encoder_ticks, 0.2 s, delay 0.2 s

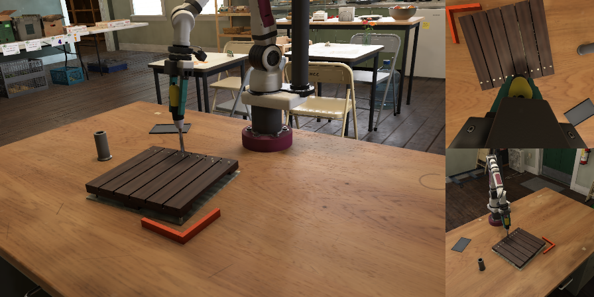R joints 21 2 129 -7 43 -25, 303 -106 190, 21 -4 -98, -17 -98 0, 33. Camera 1049 673 506, -71 -59 -38, -62 78 -7
2286,2067,3520,1963,2536,1765,33

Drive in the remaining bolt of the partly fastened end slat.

2288,2078,3524,1970,2519,1765,0
